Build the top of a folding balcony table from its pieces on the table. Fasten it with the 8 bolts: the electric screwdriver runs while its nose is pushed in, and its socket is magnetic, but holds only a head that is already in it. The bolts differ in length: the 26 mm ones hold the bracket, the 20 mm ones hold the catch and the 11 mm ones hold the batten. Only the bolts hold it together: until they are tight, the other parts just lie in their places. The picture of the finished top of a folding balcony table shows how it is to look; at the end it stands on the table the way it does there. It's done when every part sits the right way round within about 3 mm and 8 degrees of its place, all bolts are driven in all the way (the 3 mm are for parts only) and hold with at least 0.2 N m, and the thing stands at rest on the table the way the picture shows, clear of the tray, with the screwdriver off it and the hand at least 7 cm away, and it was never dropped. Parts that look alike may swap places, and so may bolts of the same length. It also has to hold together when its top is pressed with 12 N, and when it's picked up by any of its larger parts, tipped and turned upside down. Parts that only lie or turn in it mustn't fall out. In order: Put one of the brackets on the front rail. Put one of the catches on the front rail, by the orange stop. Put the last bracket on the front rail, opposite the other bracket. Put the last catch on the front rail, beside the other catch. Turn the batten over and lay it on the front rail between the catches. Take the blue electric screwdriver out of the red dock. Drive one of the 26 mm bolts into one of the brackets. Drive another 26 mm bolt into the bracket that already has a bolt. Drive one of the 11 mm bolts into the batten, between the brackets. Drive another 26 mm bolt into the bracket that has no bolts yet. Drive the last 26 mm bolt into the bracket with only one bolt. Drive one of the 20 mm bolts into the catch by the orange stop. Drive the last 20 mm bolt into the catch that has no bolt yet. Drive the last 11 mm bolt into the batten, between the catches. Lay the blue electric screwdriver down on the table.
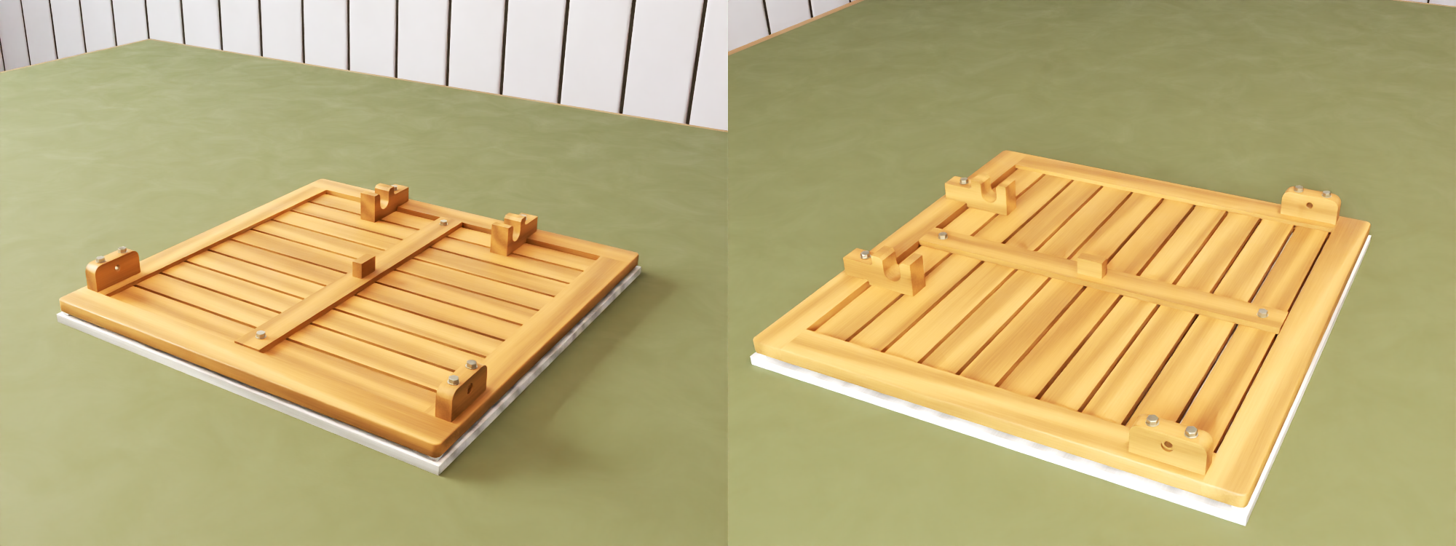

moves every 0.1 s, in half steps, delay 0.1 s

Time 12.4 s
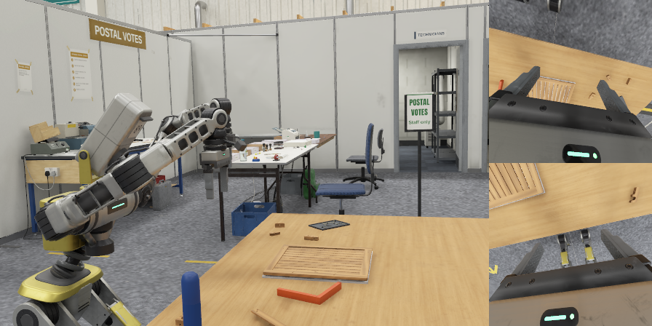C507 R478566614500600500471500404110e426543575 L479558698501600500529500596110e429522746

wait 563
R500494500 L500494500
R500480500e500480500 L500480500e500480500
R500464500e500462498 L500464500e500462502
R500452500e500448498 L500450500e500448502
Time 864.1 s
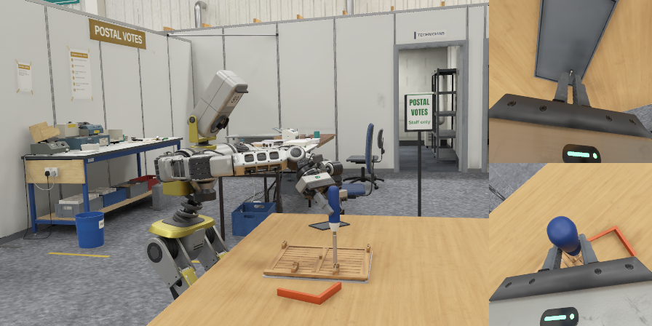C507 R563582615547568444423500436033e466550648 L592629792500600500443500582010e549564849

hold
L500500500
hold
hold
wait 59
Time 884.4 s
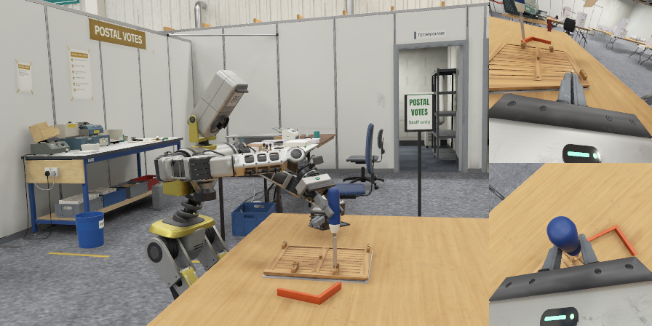C507 R563583615547569444423501436033e465550648 L556613706444509418418500557002e553595814

hold
hold
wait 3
R500500500
R500502500 L500498500
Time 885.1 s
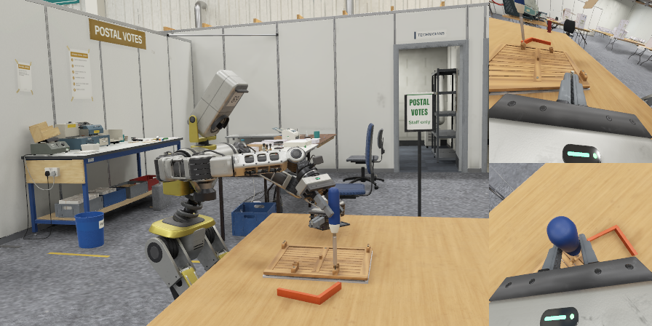C507 R563583615547569444423501436033e465550648 L556613706444509418417501556002e553595814

R498504500
R498506500
R500506500
R500506500
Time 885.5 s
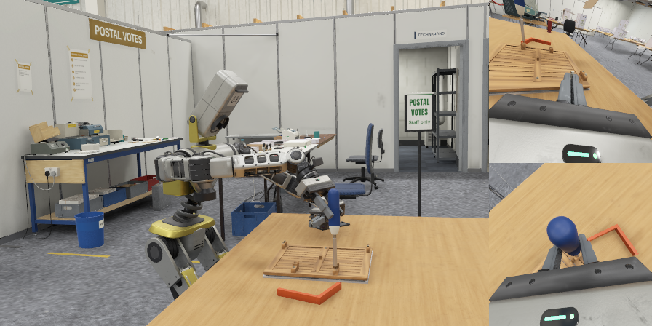C507 R563584615547569444423501436033e465550648 L556613706444509418417501556002e553595814

R500506500
R500506502
R498510502
R498512500
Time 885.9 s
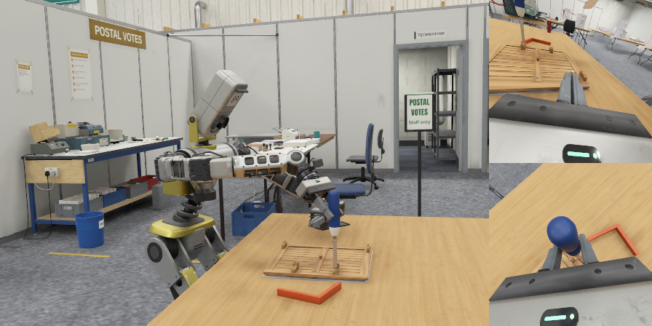C507 R563585615547568444423501436033e465551648 L556613706444509418417501556002e553595814

R498514500
R498514500
hold
hold
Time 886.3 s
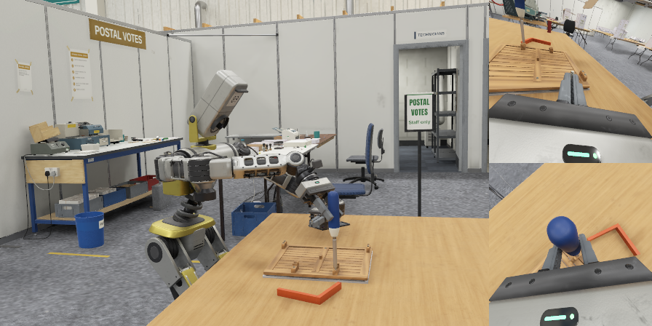C507 R563586615547568444423501436033e465551648 L556613706444509418417501556002e553595814

R498514498
hold
R498514500
hold
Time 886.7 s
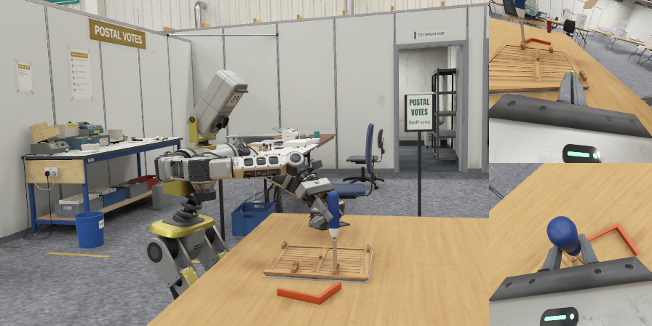C507 R563586615547568444423501436033e465551647 L556613706444509418417501556002e553595814

hold
hold
R498512498
hold
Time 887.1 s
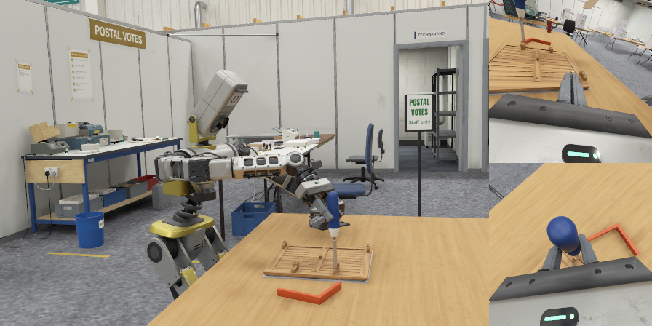C507 R563586615547568444423501436033e465551647 L556613706444509418417501557002e553595814

hold
R500512498
hold
hold
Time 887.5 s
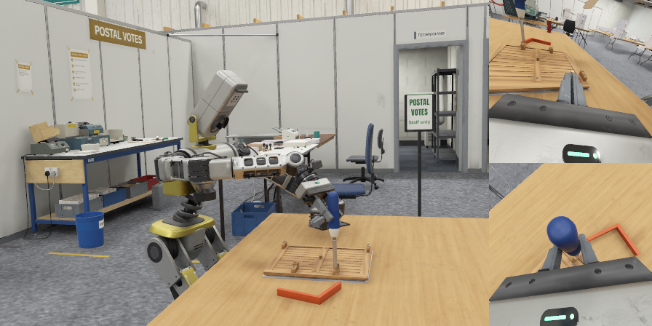C507 R563586615547568444423501436033e465551647 L556613706444509418417501557002e553595814

R498512500
hold
hold
hold
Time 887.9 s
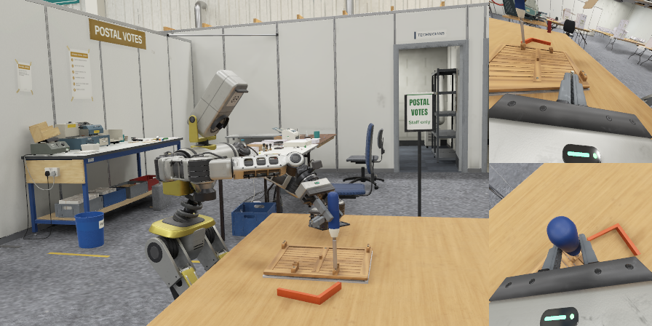C507 R563586615547568444423501436033e465551647 L556613706444509418417501556002e553595814

hold
hold
hold
hold
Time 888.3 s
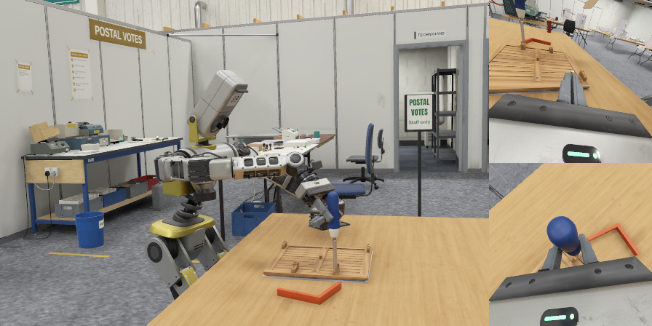C507 R563586615547568444423501436033e465551647 L556613706444509418417501556002e553595814

R500514500
hold
hold
hold
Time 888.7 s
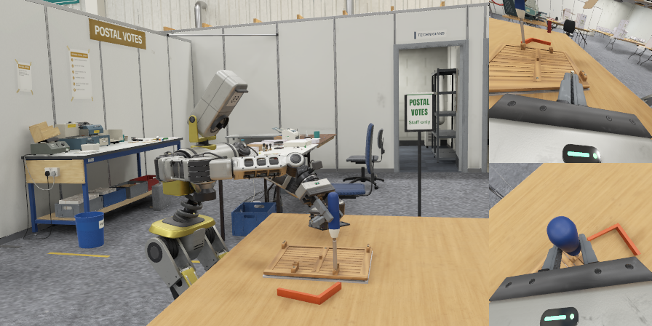C507 R563587615547568444423501436033e465552648 L556613706444509418417501556002e553595814

R498512500
hold
hold
hold
